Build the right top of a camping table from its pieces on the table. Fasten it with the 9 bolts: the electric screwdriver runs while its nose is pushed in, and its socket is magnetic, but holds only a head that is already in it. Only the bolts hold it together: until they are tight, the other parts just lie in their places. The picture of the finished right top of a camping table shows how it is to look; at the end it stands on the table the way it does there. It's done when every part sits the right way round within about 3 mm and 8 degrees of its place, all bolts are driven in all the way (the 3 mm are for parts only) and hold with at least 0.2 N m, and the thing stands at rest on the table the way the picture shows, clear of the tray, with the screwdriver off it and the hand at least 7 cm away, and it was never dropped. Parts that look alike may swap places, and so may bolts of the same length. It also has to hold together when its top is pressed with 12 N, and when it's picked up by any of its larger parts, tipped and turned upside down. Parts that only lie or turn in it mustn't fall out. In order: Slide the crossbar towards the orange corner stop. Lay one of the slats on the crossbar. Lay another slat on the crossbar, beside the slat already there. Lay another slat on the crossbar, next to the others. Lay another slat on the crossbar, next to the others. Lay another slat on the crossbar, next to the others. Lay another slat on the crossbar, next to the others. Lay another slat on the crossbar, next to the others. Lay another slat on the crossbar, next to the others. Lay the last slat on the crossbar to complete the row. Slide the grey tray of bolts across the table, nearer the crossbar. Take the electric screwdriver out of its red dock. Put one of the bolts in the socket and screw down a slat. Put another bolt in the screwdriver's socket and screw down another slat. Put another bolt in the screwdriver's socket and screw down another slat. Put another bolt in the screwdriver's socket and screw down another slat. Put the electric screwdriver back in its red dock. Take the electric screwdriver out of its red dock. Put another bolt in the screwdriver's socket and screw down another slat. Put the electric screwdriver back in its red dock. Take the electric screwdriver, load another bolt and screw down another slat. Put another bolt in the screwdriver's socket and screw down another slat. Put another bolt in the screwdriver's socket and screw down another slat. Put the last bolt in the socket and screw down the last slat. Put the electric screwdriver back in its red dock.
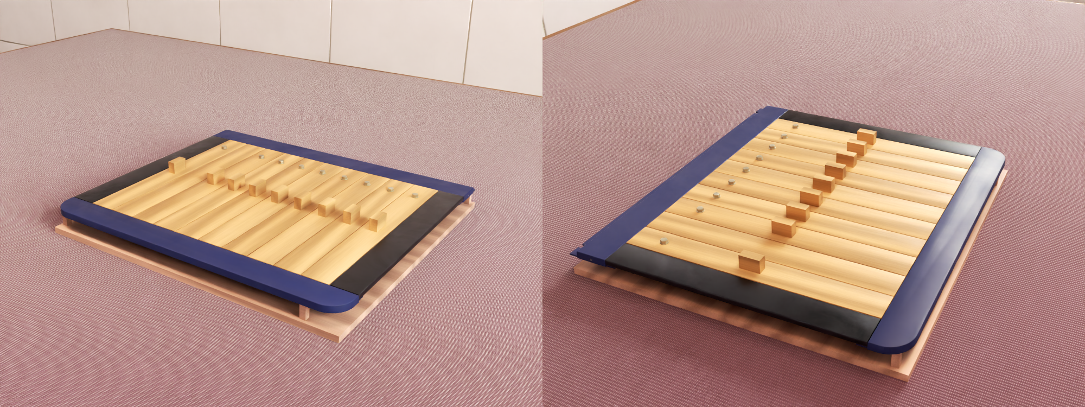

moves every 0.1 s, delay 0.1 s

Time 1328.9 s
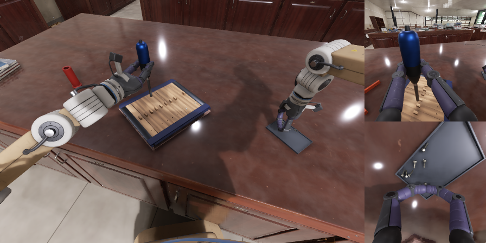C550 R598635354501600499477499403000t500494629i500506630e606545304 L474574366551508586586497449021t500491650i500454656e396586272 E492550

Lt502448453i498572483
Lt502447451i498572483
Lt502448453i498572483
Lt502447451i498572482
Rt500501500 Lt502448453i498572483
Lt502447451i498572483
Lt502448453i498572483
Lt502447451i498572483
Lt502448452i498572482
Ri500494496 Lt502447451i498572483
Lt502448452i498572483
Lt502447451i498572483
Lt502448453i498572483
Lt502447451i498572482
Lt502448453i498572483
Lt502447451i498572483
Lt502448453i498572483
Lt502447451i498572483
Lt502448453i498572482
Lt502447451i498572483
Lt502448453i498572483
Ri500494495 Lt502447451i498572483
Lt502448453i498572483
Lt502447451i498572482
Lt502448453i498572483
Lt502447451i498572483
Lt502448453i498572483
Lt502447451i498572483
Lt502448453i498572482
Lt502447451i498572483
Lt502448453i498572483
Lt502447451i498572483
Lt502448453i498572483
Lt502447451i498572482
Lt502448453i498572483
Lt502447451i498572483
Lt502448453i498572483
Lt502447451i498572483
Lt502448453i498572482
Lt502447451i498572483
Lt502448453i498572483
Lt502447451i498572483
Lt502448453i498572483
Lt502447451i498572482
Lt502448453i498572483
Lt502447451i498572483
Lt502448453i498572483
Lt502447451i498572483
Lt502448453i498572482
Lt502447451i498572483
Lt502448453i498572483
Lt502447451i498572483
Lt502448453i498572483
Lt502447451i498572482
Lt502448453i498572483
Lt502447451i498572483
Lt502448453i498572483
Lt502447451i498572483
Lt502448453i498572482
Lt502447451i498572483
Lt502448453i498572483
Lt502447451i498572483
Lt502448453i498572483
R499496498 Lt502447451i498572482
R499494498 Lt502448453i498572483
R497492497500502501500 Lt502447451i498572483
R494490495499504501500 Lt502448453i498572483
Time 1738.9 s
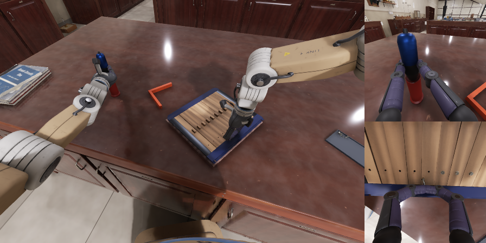C550 R548634342500600502576499565000t500495629i500504630e583534313 L421604410493517598600496507024t500487648i500447655e423577288 E492550

Rt500515488 Lt500452452i500581483
R500498499 Lt500451451i500583480
Ri500477481 Lt500452452i500583481
R500498499t500515489 Lt500451451i500581483
Lt500452452i500583480
Lt500451451i500583481
Rt500514489i500478482 Lt500452452i500581483
R500498499 Lt500451451i500583480
Lt500452452i500583481
Lt500451451i500581483
R500498499 Lt500452452i500583480
Lt500451451i500583481
Lt500452452i500581483
Lt500451451i500583480
Lt500452452i500583481
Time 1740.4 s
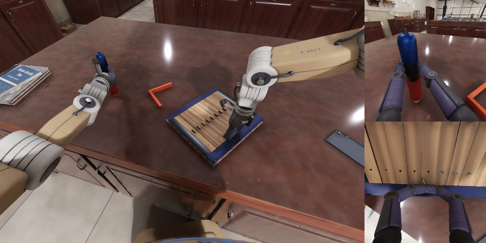C550 R548633342500600502576498565000t500495629i500504630e583533313 L421604410493517598600496507024t500487648i500447655e423577288 E492550

R500498499 Lt500451451i500581483
Lt500452452i500583480
Lt500451451i500583481
R499498498 Lt500452452i500581483
Lt500451451i500583480
Lt500452452i500583481
R500498499 Lt500451451i500581483
Lt500452452i500583480
R500497499 Lt500451451i500583481
R500497499 Lt500452452i500581483
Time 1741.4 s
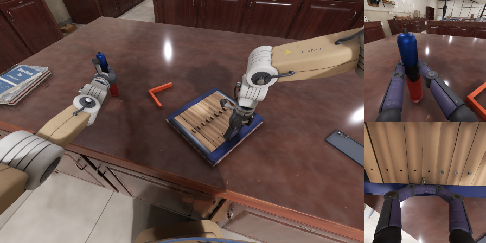C550 R548633342500600502576498565000t500495629i500504630e583533313 L421604410494517598600496507024t500487648i500447655e423577288 E492550

R500496499 Lt500451451i500583480
R500495499 Lt500452452i500583481
R500493499 Lt500451451i500581483
R500492499 Lt500452452i500583480
R499493500 Lt500451451i500583481
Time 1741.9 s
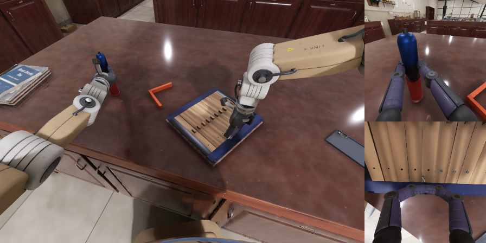C550 R548631342500600502576498565000t500495629i500504630e584532313 L421604410494517598600496507024t500487648i500447655e423577288 E492550

R499495499 Lt500452452i500581483
R499496499 Lt500451451i500583480
Lt500452452i500583481
Lt500451451i500581483
Lt500452452i500583480
Lt500451451i500583481
Lt500452452i500581483
Lt500451451i500583480
Lt500452452i500583481
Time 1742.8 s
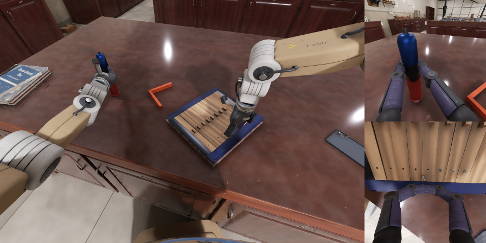C550 R548629342500600502576499565000t500495629i500504630e584531313 L421604410494517598600496507024t500487648i500447655e423577288 E492550

Lt500451451i500581483
Lt500452452i500583480
Lt500451451i500583481
Lt500452452i500581483
Lt500451451i500583480
Lt500452452i500583481
Lt500451451i500581483
Lt500452452i500583480
Rt500513490i500479484 Lt500451451i500583481
Rt500505495i500490492 Lt500452452i500581483
Rt500494500i500504499 Lt500451451i500583480
Rt500489502i500511501 Lt500452452i500583481
Rt500491502 Lt500451451i500581483
Lt500452452i500583480
Rt500498499 Lt500451451i500583481
Lt500452452i500581483
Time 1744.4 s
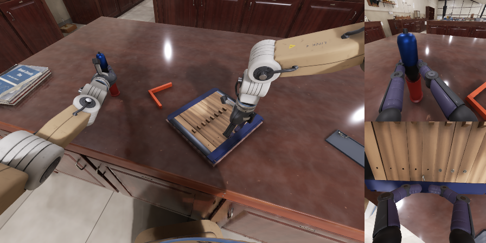C550 R548629342500600502576499565014t500484630i500515631e584531313 L421604410494517598600496507024t500487648i500447655e423577288 E492550

Lt500451451i500583480
Lt500452452i500583481
Lt500451451i500581483
Lt500452452i500583480
Lt500451451i500583481
Lt500452452i500581483
Lt500451451i500583480
Lt500452452i500583481
Lt500451451i500581483
Lt500452452i500583480
Lt500451451i500583481
Lt500452452i500581483
Lt500451451i500583480
Lt500452452i500583481
Lt500451451i500581483
Lt500452452i500583480
Lt500451451i500583481
Lt500452452i500581483
Lt500451451i500583480
Lt500452452i500583481
Lt500451451i500581483
Lt500452452i500583480
Lt500451451i500583481
Lt500452452i500581483
Lt500451451i500583480
Lt500452452i500583481
Lt500451451i500581483
Lt500452452i500583480
Lt500451451i500583481
Lt500452452i500581483
Lt500451451i500583480
Lt500452452i500583481
Lt500451451i500581483
Lt500452452i500583480
Lt500451451i500583481
Lt500452452i500581483
Lt500451451i500583480
R500499499500499500500 Lt500452452i500583481
R499500499500496500500 Lt500451451i500581483
R497501500500492500500 Lt500452452i500583480
R495503502500485500500 Lt500451451i500583481
R494504502500482500500 Lt500452452i500581483
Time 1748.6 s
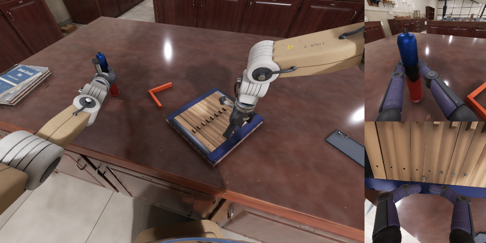C550 R547630342500600502571499571014t500484630i500515631e583531313 L421604410494517598600496507024t500487648i500447655e423577288 E492550

R495503501500485500500 Lt500451451i500583480
R497501501500490501500 Lt500452452i500583481
Lt500451451i500581483
R500499499 Lt500452452i500583480
Lt500451451i500583481
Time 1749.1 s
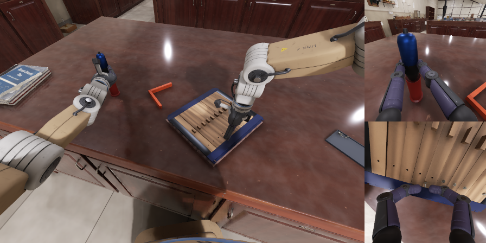C550 R546632343499600501556499583014t500484630i500515631e580532313 L421604410494517598600496507024t500487648i500447655e423577288 E492550

Lt500452452i500581483
Lt500451451i500583480
R500498499500500499500 Lt500452452i500583481
Lt500451451i500581483
R499499499500499499500 Lt500452452i500583480
R500500499 Lt500451451i500583481
R500501499 Lt500452452i500581483
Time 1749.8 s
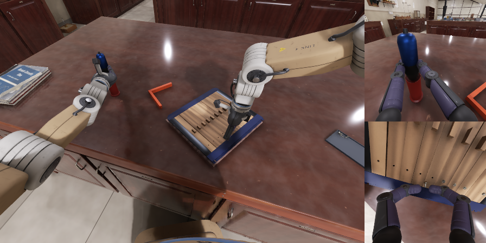C550 R546632343500600501555499584014t500484630i500515631e579532314 L421604410494517598600496507024t500487648i500447655e423577288 E492550

R500502499 Lt500451451i500583480
R500502499 Lt500452452i500583481
R500501499 Lt500451451i500581483
R500501499 Lt500452452i500583480
Lt500451451i500583481
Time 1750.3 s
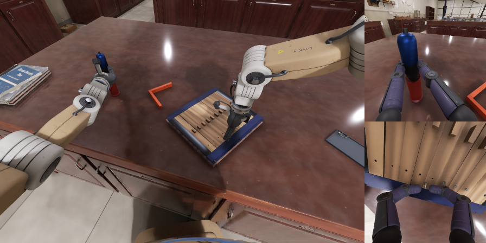C550 R546633343500600501555499584014t500484630i500515631e579532314 L421604410494517598600496507024t500487648i500447655e423577288 E492550

R500500499 Lt500452452i500581483
R499500499 Lt500451451i500583480
R499500499 Lt500452452i500583481
R499500499 Lt500452451i500580483
R500501499 Lt500452452i500583480
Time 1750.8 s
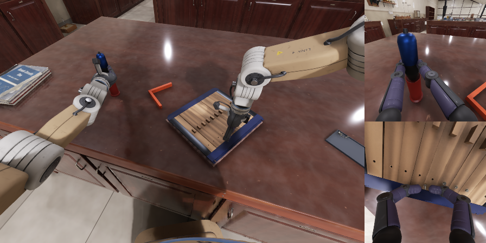C550 R546634344500600501555499584014t500484630i500514630e579533314 L421604410494517598600496507023t500487648i500448656e423577288 E492550

Ri500501500 Lt500452451
R500498499t500500501 L500498497500500500500t500452452i500580483
Lt500455456i500581482
L500498498500500500500t500454453i500583481
Lt500455454
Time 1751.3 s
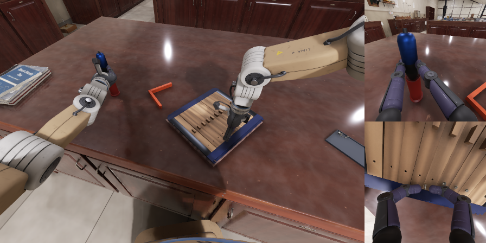C550 R546634344500600501555499584014t500484630i500515630e579533314 L421604410493517598600496507021t500484647i500447655e423577288 E492550

Lt500454453i500584480
Lt500455454i500581484
Lt500454453i500583481
Rt500501500 Lt500455454
Lt500455453i500584480
Lt500455454i500583481
Lt500455453i500581483
R500500498t500502500i500498500 Lt500455454i500578485
Rt500501499i500498499 Lt500455453
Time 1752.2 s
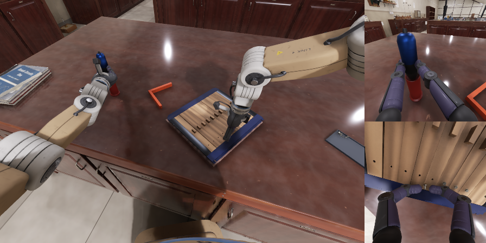C550 R546634344500600501555499584013t500486630i500515630e579533314 L422604410493517598600496508021t500484647i500446655e423577288 E492550

R500500499t500503499i500495498 Lt500455454i500580484
Rt500504498i500493497
Rt500503499i500495498 Lt500463457
Rt500502499i500497499 Lt500484485i500540496
R500499498t500502500i500497500 Lt500491492i500528499
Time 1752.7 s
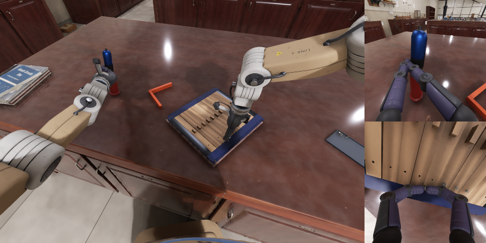C550 R546634343500600501555499584002t500490628i500508628e579533314 L421604410493517598600496508000t500467636i500459657e424577288 E492550

Rt500502500i500497500 Lt500493494i500526500
Rt500502500 Li500524500
Rt500503500i500497500 L503498497t500493495i500521500
R500500499i500497499 L503498497t500492494i500520500
Rt500503499i500496498 Li500528498
